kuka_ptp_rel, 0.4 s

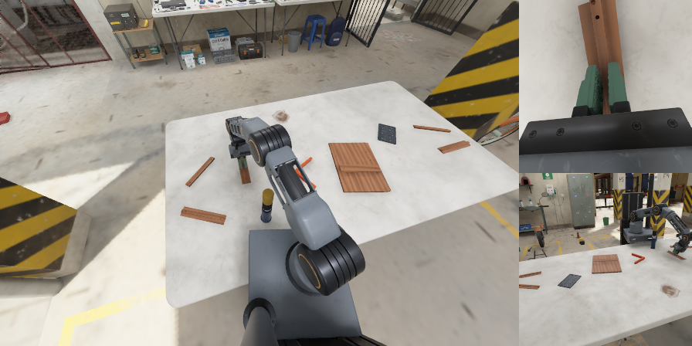R joints -25 66 58 6 86 13, 508 229 56, -51 -13 -85, -18 98 -4, 11. Torso joints 478. Base. Camera 11 164 733, 55 -2 -83, -3 -100 0

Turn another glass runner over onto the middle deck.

PTP_REL {A1 -2.28, A2 -14.18, A3 18.49, A4 -5.28, A5 -14.76, A6 14.15}
GRIP(7.0)
